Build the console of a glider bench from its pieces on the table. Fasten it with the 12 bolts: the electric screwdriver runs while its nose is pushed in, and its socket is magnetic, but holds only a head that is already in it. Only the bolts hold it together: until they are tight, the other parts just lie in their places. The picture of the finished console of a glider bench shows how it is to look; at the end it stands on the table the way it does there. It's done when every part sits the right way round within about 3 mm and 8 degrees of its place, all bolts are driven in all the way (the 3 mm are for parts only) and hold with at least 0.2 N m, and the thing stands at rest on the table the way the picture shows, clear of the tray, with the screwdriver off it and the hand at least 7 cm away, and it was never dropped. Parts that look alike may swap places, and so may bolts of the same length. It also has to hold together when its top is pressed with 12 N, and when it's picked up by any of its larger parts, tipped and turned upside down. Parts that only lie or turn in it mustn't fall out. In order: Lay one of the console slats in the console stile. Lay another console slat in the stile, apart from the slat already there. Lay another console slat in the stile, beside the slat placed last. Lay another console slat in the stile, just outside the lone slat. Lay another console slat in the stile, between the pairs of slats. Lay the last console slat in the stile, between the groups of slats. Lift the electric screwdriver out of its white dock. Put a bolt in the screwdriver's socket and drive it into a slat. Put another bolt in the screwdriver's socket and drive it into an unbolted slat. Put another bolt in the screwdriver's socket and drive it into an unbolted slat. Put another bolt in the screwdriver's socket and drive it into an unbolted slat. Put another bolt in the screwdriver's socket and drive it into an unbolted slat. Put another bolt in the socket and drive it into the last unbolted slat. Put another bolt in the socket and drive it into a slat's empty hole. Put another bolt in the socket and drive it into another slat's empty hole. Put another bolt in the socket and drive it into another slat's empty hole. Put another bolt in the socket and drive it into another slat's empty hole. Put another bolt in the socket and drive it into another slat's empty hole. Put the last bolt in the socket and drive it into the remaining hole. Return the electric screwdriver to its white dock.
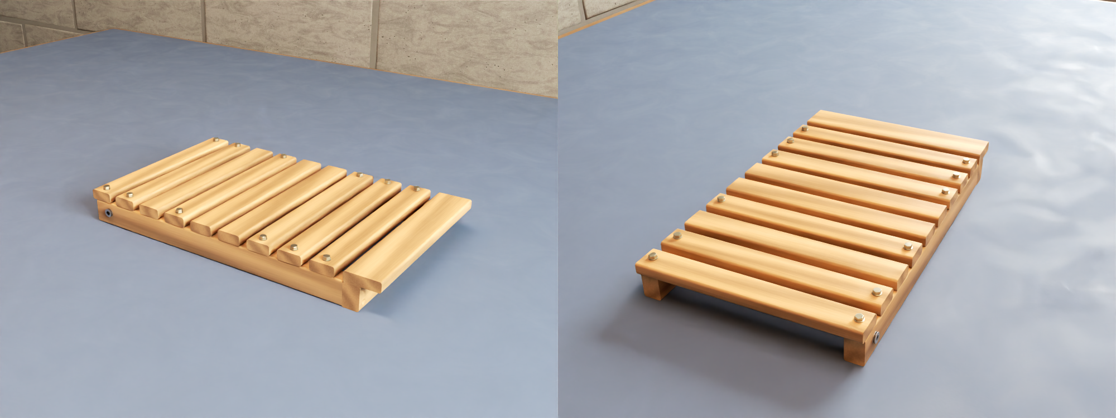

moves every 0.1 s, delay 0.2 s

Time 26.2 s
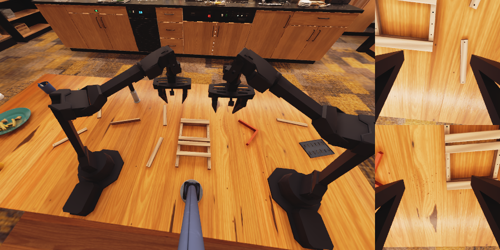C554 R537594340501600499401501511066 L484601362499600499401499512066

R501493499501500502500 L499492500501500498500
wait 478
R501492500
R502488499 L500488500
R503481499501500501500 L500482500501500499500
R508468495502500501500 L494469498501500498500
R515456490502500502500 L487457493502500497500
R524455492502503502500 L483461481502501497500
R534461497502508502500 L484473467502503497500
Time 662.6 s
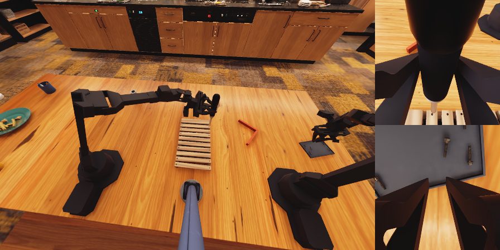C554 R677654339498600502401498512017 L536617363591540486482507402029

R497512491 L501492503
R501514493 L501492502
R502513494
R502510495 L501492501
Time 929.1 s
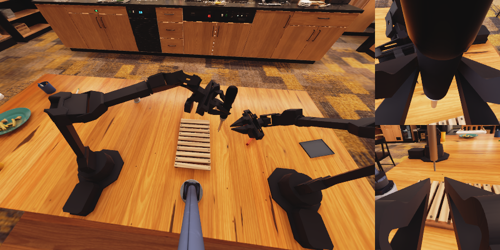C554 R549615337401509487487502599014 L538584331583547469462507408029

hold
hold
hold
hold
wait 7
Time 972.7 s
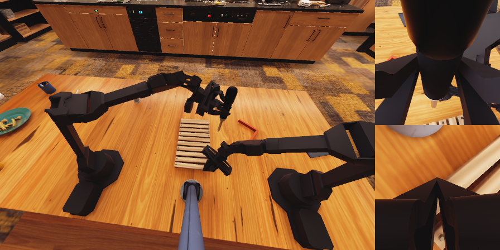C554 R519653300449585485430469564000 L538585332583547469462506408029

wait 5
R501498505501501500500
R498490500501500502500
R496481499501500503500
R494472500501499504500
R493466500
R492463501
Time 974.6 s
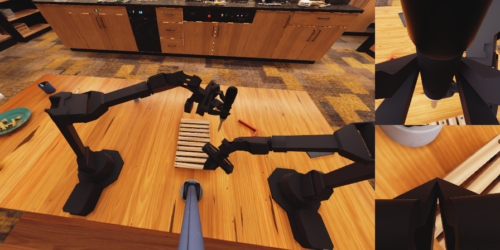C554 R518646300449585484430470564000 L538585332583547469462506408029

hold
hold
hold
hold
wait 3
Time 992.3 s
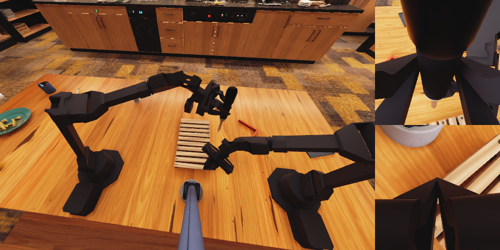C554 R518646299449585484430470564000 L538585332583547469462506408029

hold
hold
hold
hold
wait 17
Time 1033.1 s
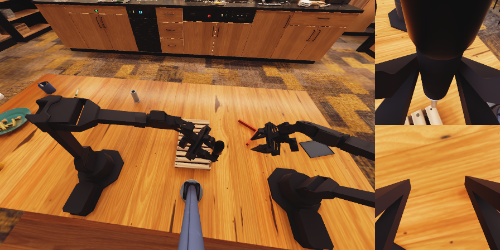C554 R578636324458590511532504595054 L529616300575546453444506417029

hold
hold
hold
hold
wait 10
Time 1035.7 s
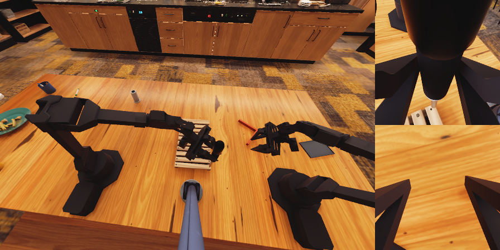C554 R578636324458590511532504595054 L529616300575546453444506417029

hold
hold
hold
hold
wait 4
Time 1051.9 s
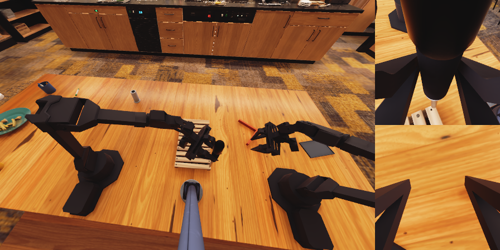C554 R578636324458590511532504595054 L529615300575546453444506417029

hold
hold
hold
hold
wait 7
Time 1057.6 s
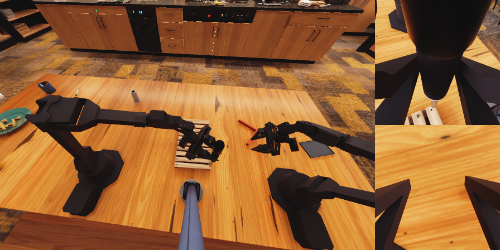C554 R578636324458590511532504595054 L529615300575546453444506417029

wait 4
L501486502
L501494503500499498500
L501500504499499499500
L501503505
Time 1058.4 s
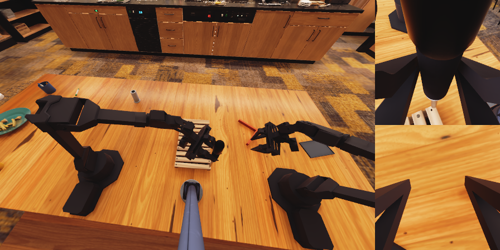C554 R578636324458590511532504595054 L529615300575546453444507417029

L502503505
L502499504
L502496502
L502495501
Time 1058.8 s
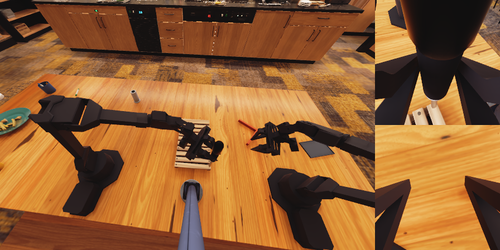C554 R578636324458590511532504595054 L529618301575547453444506417029

L502495500
hold
L501494500
L501494500
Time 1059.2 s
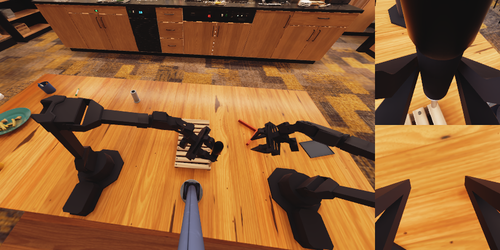C554 R578636324458590511532504595054 L530619301575546453444506417029

L502494500
hold
L502490500500499497500
L501484499500500496500
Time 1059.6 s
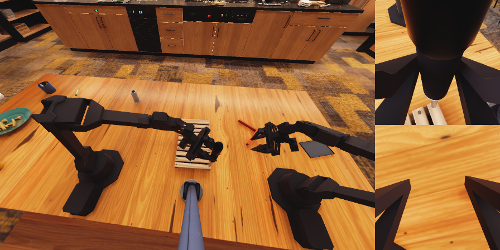C554 R578636324458590511532504595054 L530620301575546453444506417029

L501481499500500495500
L501480499
hold
hold
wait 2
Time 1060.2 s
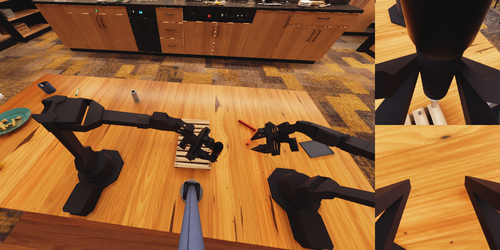C554 R578636324458590511532504595054 L530620301575546453444506417029

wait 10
R498493502 L501483499
R498485502502500501500 L501489498500499497500
R497474502 L501493497499499498500
R497461502 L501494497
R492456505502498502500 L502493498
R481460513502494502500
R467468523502490502500 L502493498
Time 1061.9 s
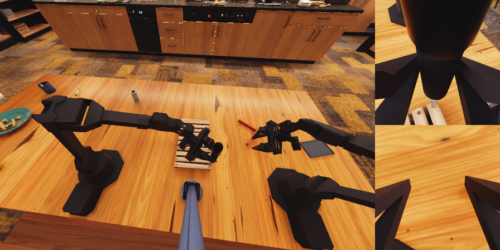C554 R578631324458590511533504594054 L530621301575546453445506417029

R454480531501487502500 L501495498500500499500
R445490534501486503460 L501497498
R439498534501486503460 L500500498500500500500
R437504532502487503460 L499503498
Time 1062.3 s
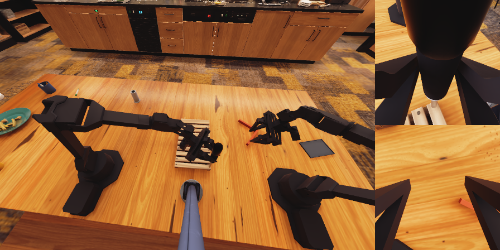C554 R570622329456590508525504597054 L530621301575546453445506417029

R436510529502488503460 L498505498501501501500
R436515525502488503500 L498507498
R437520521502488503500
R439524517502489503500 L498506499500500502500
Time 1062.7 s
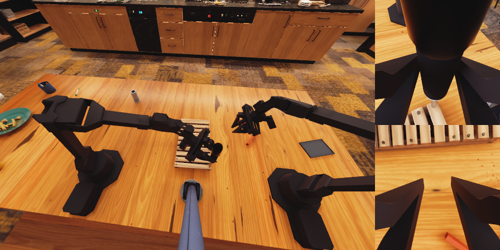C554 R552624339454589501510504599022 L530622301576546453445507417029

R441528513502489503500 L498505500
R446531510502490503500
R454532506502492503500 L498505500
R466530502502495502500
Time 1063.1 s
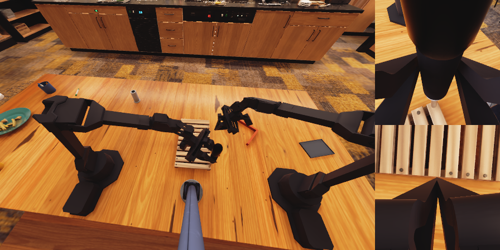C554 R534634344454588495497504600000 L530622301575546453444507417029

R480527498501498501500
R491522496 L499505500
R497515496
R499511496
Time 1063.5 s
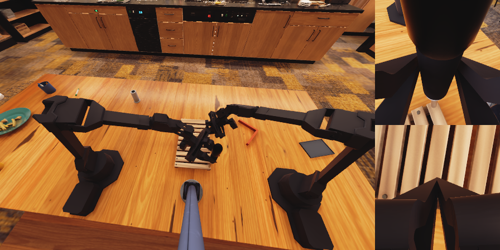C554 R523646344454588492489504599000 L529622301575546453444507417029

R499507497
R498504498 L499505501
R499502498
R499501498
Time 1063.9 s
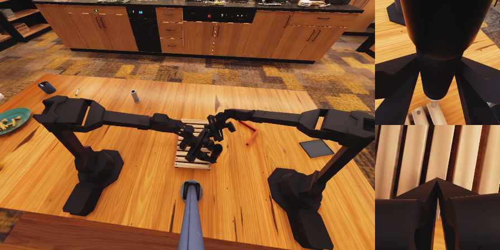C554 R522651343454588492489503599000 L529622301575546453444507418029

L499505502
R498500499
R498499499 L499505502
R498499499 L499505502500499501500
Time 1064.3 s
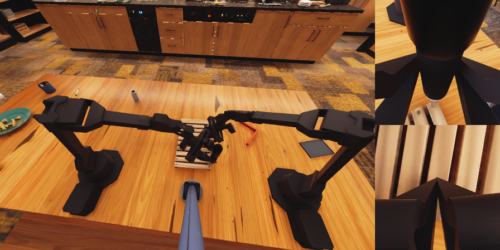C554 R523652342454588492489503599000 L529622300575547453444507418029

R498499499
R498499499 L499506502
R498499499
R498499499
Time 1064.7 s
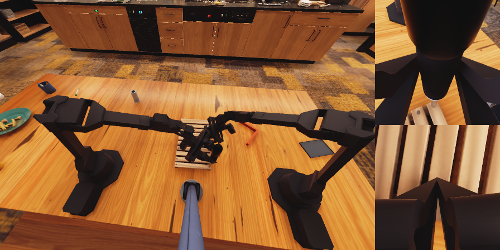C554 R523653342454588492489503599000 L530623301575546453444507417029

hold
hold
R500499499500500500500
R501501499 L498506501
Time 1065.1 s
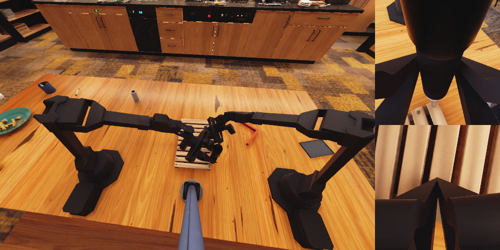C554 R523653342454588492489503599000 L530623301575546453444507417029

R502502499
R503503498500499499500
hold
hold
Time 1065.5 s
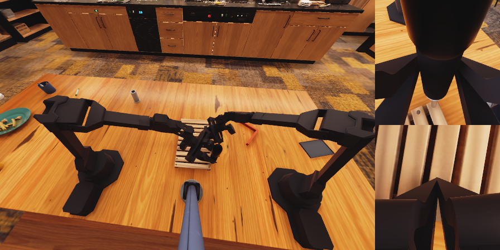C554 R523653342454588492489503599000 L530623301575546453444507417029

L498506501
hold
hold
hold
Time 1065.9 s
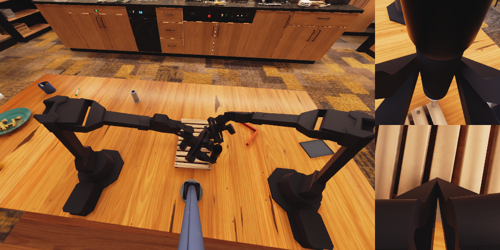C554 R523653342453588492489503599000 L530623301575546453444507417029

hold
L499506502
hold
hold
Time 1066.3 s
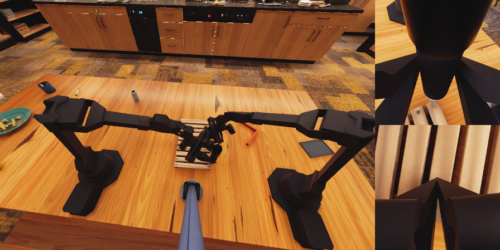C554 R523653342453588492489503599000 L529623301575546453444507417029

L499506502
hold
L499506502
L498506502
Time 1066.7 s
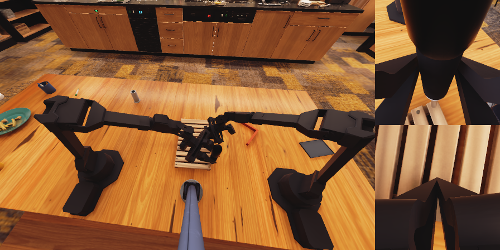C554 R523653342453588492489503599000 L529623301575546453444507417029

hold
L498506502
hold
hold
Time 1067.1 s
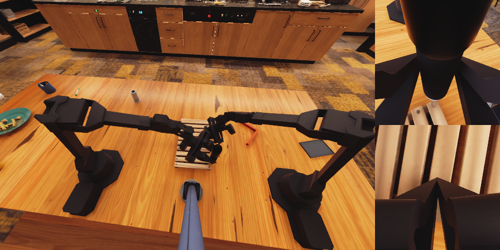C554 R523653342453588492489503599000 L530624301576546453445507417030

hold
hold
hold
hold
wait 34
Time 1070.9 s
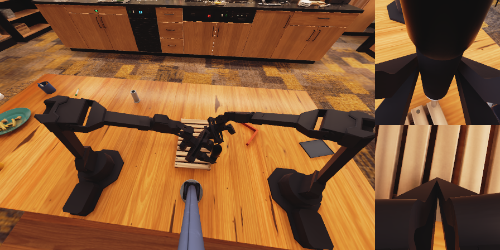C554 R523653342453588492489503599000 L529624301575546453444507417030

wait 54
L499503501
L499492500500500499500
L500478500500500498500
L501465500500500496500
L502454500500500494500
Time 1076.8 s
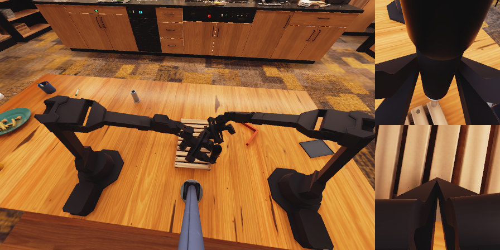C554 R523653342453588492489503599000 L529624301575546453444507417030

L498442500
L492432501500499492500
L476433503501499493500
R502500499 L460444505501499495500
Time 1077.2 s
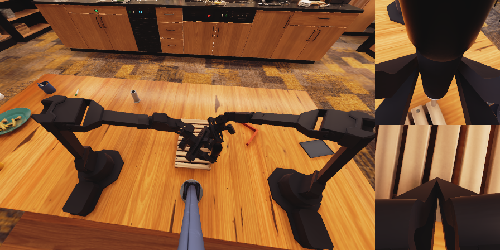C554 R523653342453588492489503599000 L529619301575547453445505417030

R499483501501500501500 L444456505
R494466503502500503500 L435466504500498497500
R488460508 L432474500
R479457515502500503500 L433483497500498496500
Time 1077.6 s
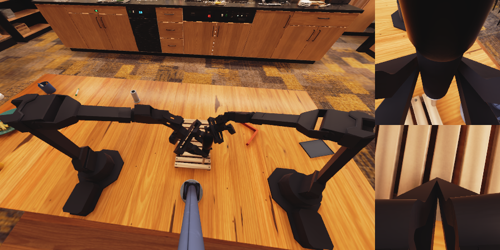C554 R523653341454589492489504599000 L517608302576546454446506416030

R471467521502501502500 L444498496
R468481523 L458511498
R477502519501501501500 L473521501498499497500
R490513513501501501500 L484522503498499498500
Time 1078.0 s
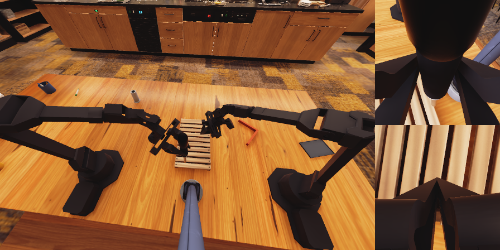C554 R518644346453588492491504599000 L497608302577546455447507416030

R499515508 L490515504
R502512507 L494509503
R503509504 L496506503498499499500
R502506503 L498502502
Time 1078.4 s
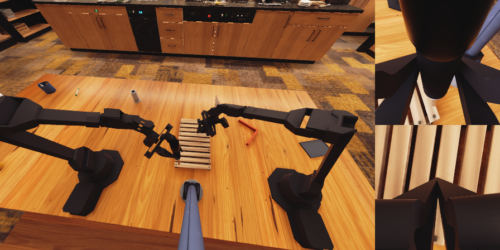C554 R514648349454588493491503600000 L492616303577546456447508416030

R501503502 L499499502498499499500
R500501502 L500497502
R500500503 L500496501
R500499503
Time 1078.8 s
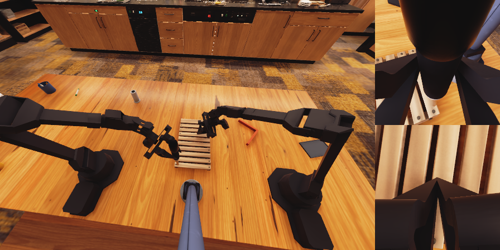C554 R515652349453588493491503600000 L490619303577546456447506415030

R500499503 L502492500499500497500
L503489500500500497500
R500498502 L503488500
R500498502
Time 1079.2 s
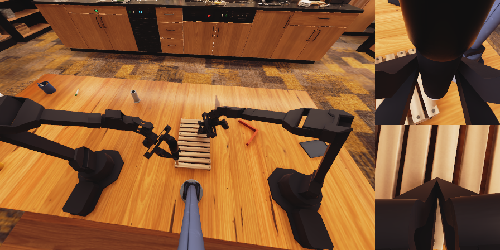C554 R515653350453588493491503600000 L490619303577546455447506415030

R500498502
R500498503 L503488501
hold
R500498502
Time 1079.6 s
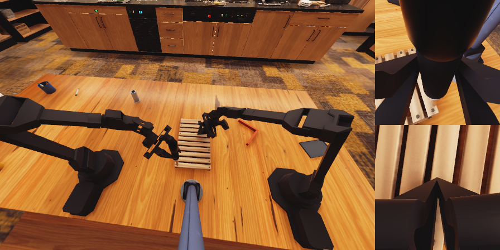C554 R516653350453588493491503600000 L490619303577546455447506415030

R501499501500500500500
R502500500
R503502499500500499500
R505503498
R505503498500499498500
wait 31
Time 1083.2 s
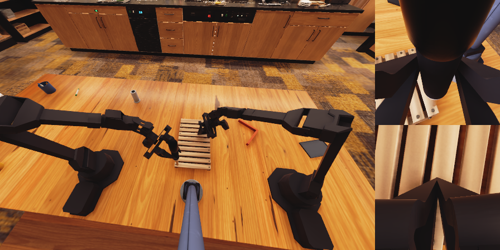C554 R516653350454588493491503600000 L490619303577546455447506415030

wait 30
L501494501
L499500502500499499500
L498503503
L497504503500499500500
L498503503
L499500503
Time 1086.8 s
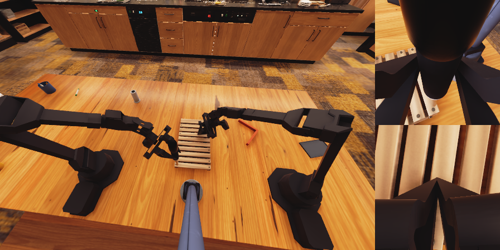C554 R516653350454588493491503600000 L490620304577546455447506415030

hold
L501497502499499499500
L501498501
L500500501500499500500
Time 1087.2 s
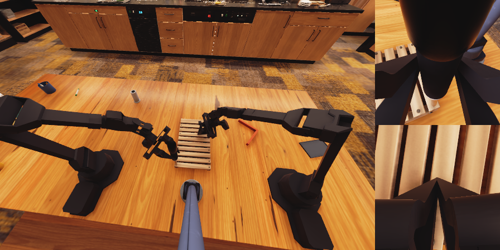C554 R516653350454588493491503600000 L489622304576547456447507415030

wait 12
L499501501
L498504500501500501500
L498506500
L497509500501500502500
L497509500
